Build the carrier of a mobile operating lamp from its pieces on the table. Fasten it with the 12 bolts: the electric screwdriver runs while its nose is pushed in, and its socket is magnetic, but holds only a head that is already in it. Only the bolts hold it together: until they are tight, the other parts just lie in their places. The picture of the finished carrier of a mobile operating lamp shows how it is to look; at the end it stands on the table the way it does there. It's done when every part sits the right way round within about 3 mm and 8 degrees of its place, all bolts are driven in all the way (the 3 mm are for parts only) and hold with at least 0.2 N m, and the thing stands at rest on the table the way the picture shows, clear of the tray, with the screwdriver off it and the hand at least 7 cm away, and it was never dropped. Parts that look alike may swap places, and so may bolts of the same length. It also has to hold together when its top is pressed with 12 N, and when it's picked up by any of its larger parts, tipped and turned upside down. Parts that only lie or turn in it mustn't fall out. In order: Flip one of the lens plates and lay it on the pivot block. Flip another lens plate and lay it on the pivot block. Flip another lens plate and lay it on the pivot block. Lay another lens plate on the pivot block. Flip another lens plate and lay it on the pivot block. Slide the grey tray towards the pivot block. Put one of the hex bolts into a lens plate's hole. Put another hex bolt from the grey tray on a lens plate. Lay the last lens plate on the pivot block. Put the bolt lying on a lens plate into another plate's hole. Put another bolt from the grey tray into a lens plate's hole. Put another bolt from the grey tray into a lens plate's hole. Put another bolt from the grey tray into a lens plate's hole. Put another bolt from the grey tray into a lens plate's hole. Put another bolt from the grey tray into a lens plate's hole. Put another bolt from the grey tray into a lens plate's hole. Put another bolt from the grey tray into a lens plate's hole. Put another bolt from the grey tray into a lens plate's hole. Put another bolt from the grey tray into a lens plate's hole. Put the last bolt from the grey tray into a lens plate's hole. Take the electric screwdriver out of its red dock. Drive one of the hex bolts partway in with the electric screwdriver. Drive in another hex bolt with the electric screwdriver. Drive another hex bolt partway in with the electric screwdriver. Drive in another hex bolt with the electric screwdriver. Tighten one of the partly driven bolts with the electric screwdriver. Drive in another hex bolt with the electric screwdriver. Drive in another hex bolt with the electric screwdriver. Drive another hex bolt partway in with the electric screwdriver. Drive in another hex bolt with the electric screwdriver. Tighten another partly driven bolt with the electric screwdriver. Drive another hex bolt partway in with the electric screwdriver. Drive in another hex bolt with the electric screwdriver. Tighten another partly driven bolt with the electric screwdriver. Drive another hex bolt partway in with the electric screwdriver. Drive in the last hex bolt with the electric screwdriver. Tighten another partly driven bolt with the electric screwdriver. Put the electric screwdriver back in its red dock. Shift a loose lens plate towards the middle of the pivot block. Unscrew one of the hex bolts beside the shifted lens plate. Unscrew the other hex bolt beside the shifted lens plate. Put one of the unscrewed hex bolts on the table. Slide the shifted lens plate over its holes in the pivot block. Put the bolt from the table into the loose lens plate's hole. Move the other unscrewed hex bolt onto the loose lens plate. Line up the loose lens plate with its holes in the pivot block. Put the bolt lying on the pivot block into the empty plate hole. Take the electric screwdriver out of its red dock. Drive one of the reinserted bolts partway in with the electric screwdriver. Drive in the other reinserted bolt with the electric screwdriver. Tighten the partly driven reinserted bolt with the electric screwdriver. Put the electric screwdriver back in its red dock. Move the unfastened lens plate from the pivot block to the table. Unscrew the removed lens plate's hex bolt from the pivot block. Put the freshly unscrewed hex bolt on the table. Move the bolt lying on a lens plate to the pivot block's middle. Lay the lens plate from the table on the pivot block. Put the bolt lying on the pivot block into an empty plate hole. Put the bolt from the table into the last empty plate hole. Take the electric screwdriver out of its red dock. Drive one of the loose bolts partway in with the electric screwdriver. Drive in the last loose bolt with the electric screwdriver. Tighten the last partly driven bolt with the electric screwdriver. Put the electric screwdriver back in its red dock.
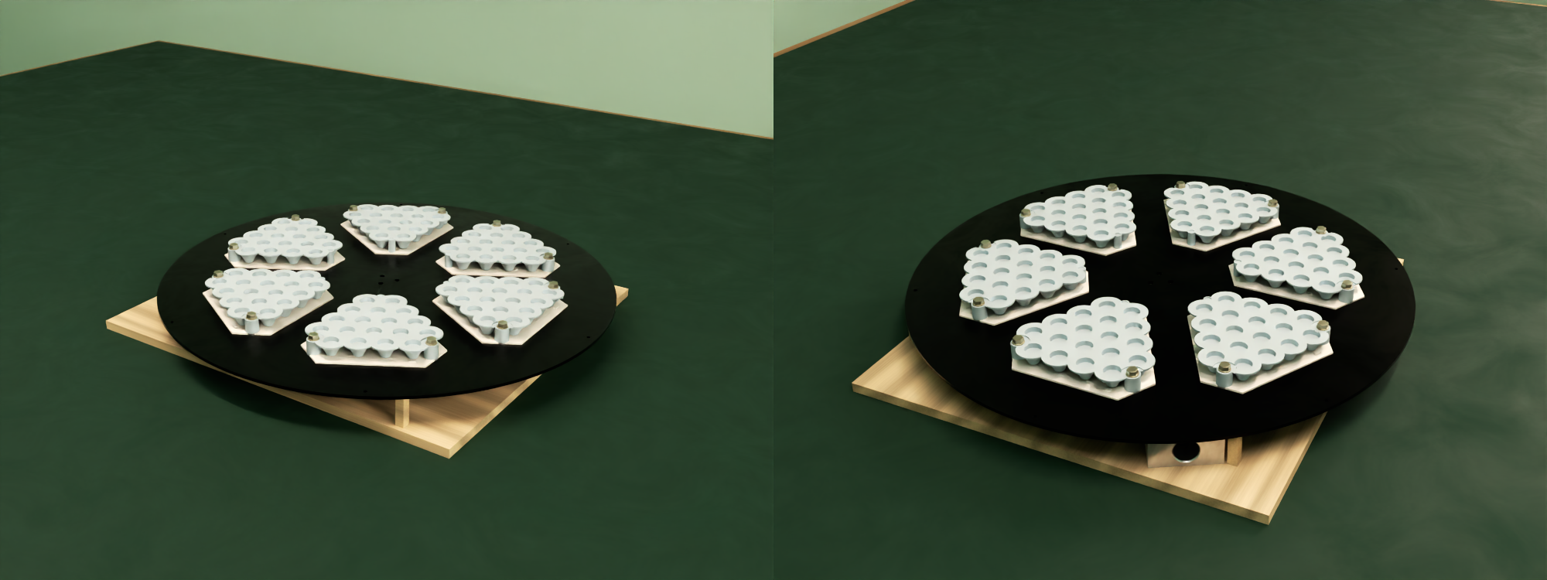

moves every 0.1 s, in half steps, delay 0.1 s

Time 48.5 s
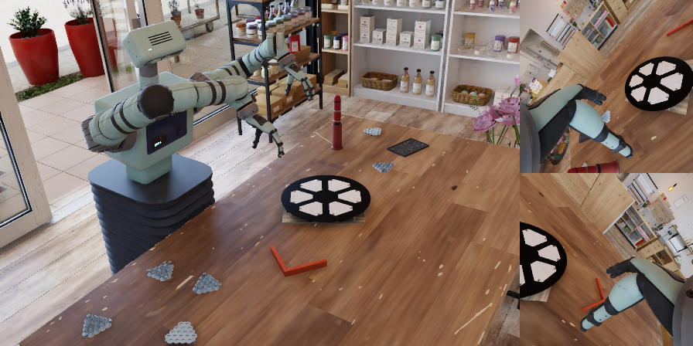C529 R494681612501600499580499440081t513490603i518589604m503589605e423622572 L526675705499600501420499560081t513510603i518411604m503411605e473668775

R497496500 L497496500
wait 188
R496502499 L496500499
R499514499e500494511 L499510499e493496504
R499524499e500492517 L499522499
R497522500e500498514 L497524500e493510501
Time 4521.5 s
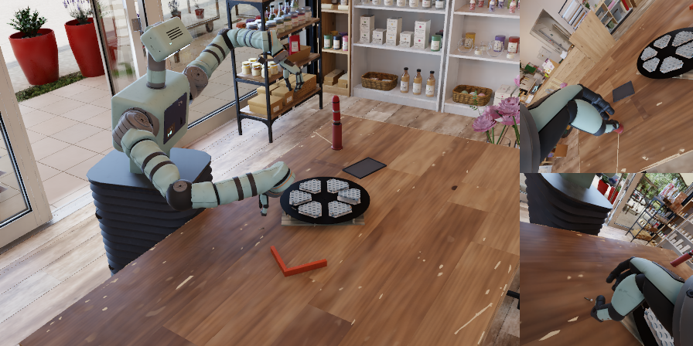C529 R484735608477597497497503600018t514518591i514560592m505536562e427696573 L523680739500600501411499546010t513473605i518449605m503450605e457647809

R486484483499536496500
R485484481501536496500
R485484481500536494500
R485484481500536494500
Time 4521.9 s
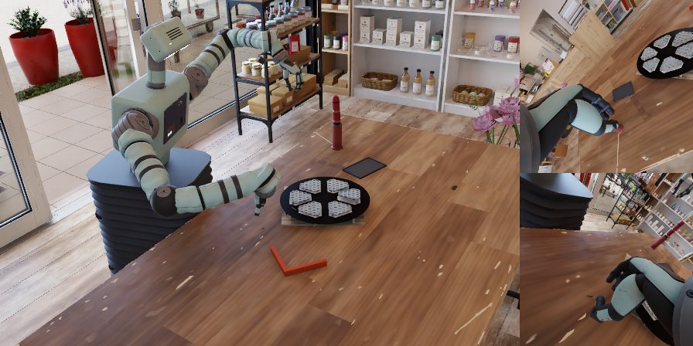C529 R481732604480598502525503597018t514518591i514560592m505536562e417695567 L523680739500600501411499546010t513473605i518449605m503450605e457647809

R485486481500536494500
R485486481500534494500e455504485
R485486481501534496500
R485484481501536496500
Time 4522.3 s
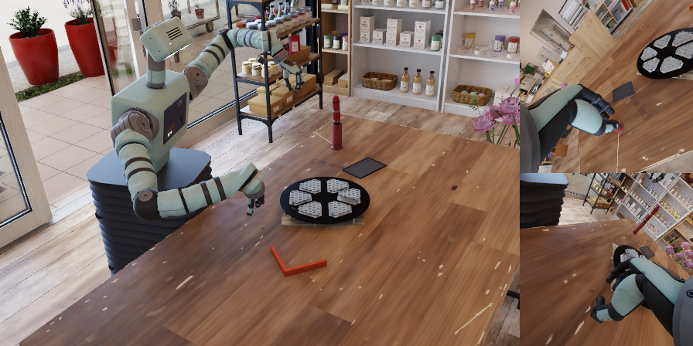C529 R478729601485599507550502586018t514518591i514560592m505536562e406695563 L523680739500600501411499546010t513473605i518449605m503450605e457647809

R486484483499536496500
R487484484499536496500
R487484484499534496500
R486484483497534497500
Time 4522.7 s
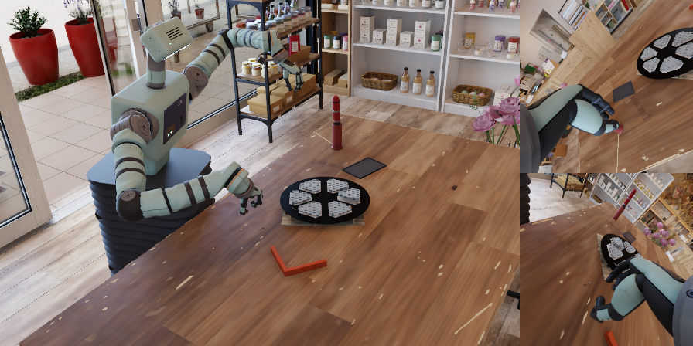C529 R475726597491599509572500569018t514518591i514560592m505536562e396692560 L523680739500600501411499546010t513473605i518449605m503450605e457647809

R485484481494536497500
R485484481494536497500
R485484481496536499500
R486486483497534497500
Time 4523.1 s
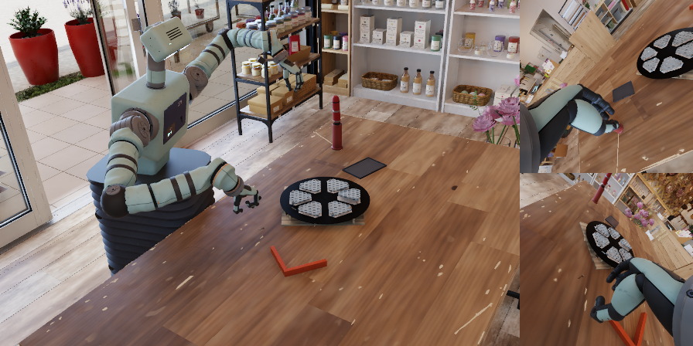C529 R473723593495600507589501546018t514518591i514560592m505536562e387685558 L523680739500600502411499546010t513473605i518449605m503450605e457647809

R487486484497534497500
R487484484494536497500e477478497
R486484486494536497500
R486484486496536499500
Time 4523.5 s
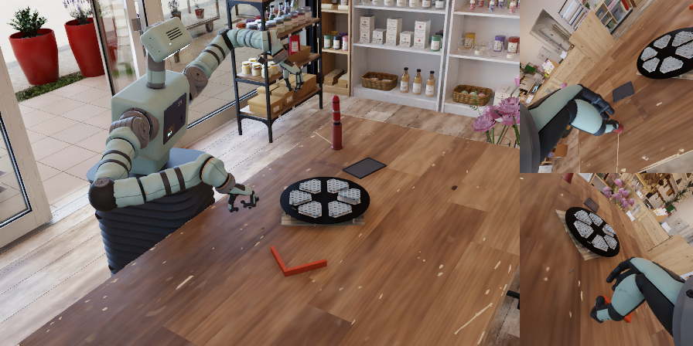C529 R471720590499600505598500521018t514518591i514560592m505536562e381679557 L523680739499600502411499546010t513473605i518449605m503450605e457647809

R485484484496536499500
R483482486494534497500
R485484487496532499500
R490486490499524499500
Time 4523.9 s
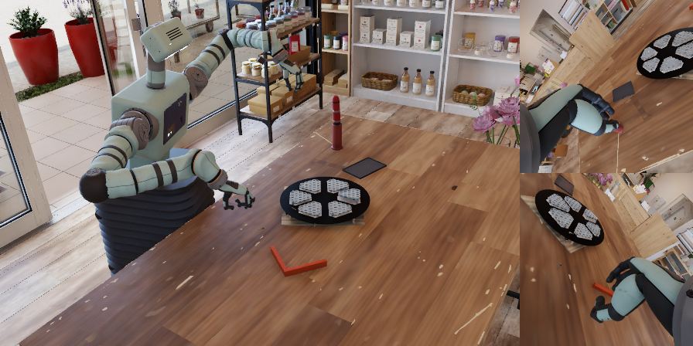C529 R468717587501600502600499494018t514518591i514560592m505536562e377672557 L523680739500600502411499546010t513473605i518449605m503450605e457647809

R493490493499516499500
hold
hold
hold
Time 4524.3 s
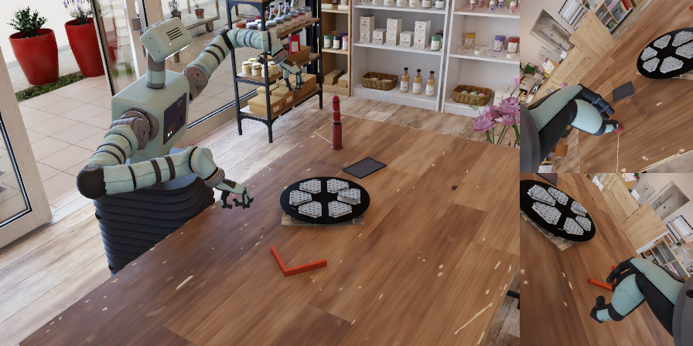C529 R467716586502600501599498487018t514518591i514560592m505536562e377670557 L523680739500600502411499546010t513473605i518449605m503450605e457647809

R497496500
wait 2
Lt500501500i500497501
Lt499510501i499487502m500507493
Lt499523502i497474502m501515478
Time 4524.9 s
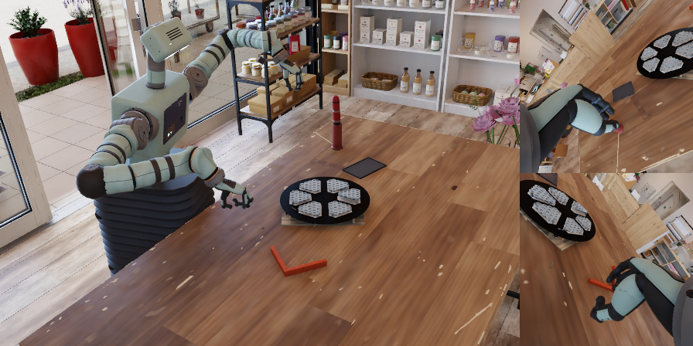C529 R467716586502600501599498487018t514518591i514560592m505536562e377670557 L523680739500600502411499546013t513474605i518446606m503451604e457647809

Lt500533499i496468498m502512466
Lt501529497i496474496m501504467
Lm501500479
hold
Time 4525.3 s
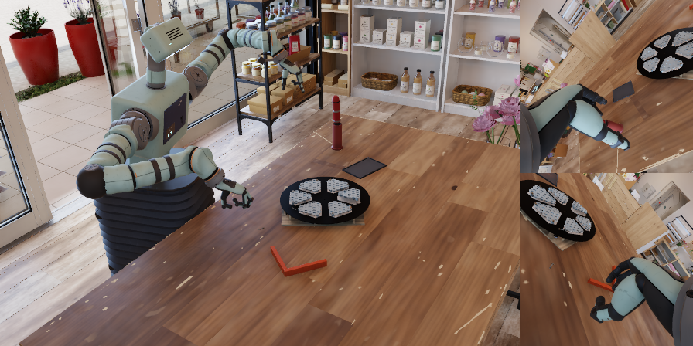C529 R467716586502600501599498487018t514518591i514560592m505536562e377670557 L523680739500600502411499546056t513507604i513415605m505462566e457647809

Lm500501496
hold
Lm500500499
B500497498
B498490493
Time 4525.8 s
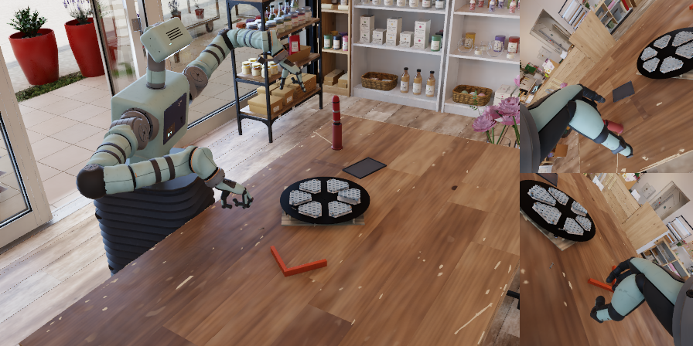C529 R467716586502600501599498487018t514518591i514560592m505536562e376670556 L523680739500600501411499546059t513510603i513412604m505463562e457647808

B496479487
B495468480
B493459473
B491451467
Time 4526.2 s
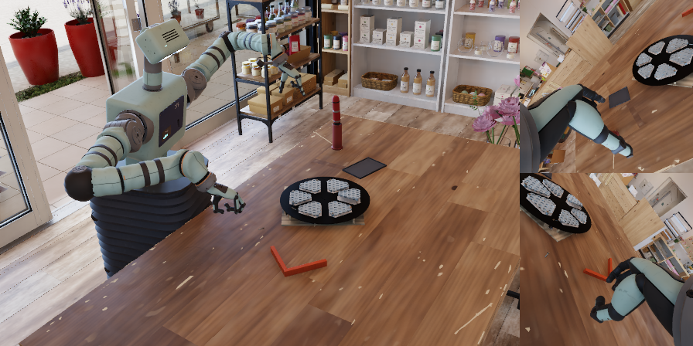C529 R457716573502600500598498482018t514518591i514560592m505536562e361670545 L520680723500600501414499551060t513510603i513412604m505463562e458647792

B490445464
B490440461
B489438459
B488437458
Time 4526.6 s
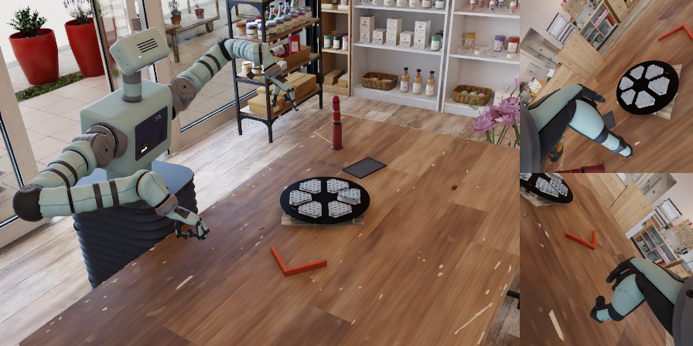C529 R430716542502600500596498471018t514518591i514560592m505536562e331670526 L510680684500600502420499560060t513510603i513412604m505463562e455647759

B489438459
B490441462
B490447465
B491454470
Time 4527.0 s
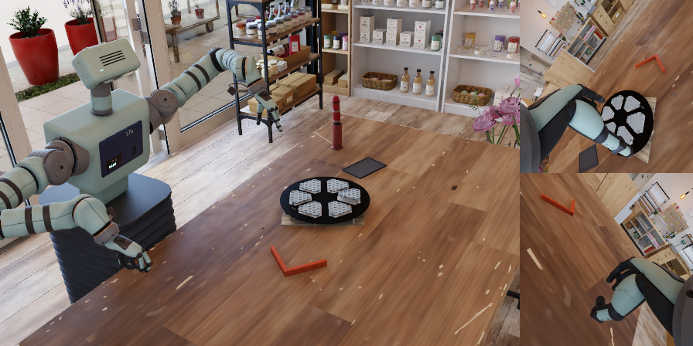C529 R397717513502600501591498460018t514518591i514560592m505536562e298670510 L494680644500600502428499570060t513510603i513412604m505463562e450647727

B494463476
B496473482
B497483488
hold
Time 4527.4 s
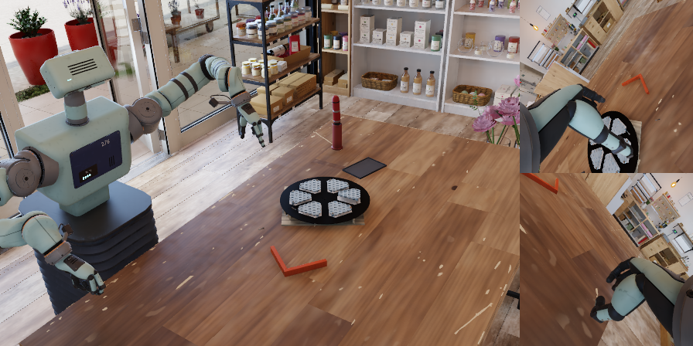C529 R377717500502600500588498453018t514518591i514560592m505536562e282670504 L483679623500600502433499574060t513510603i513412604m505463562e445647712

hold
hold
hold
hold
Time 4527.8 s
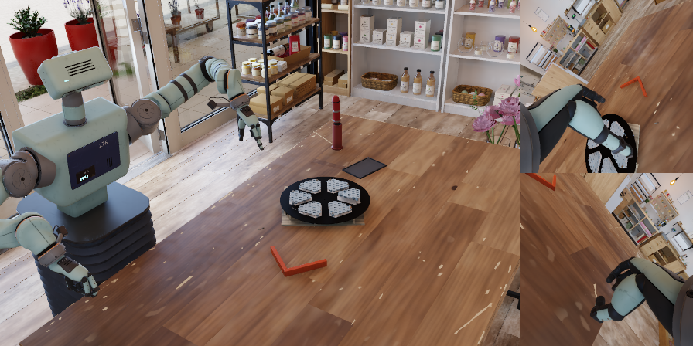C529 R377716500502600500588498453018t514518591i514560592m505536562e281670504 L483680623500600501433499575060t513510603i513412604m505463562e446647711

hold
hold
hold
hold
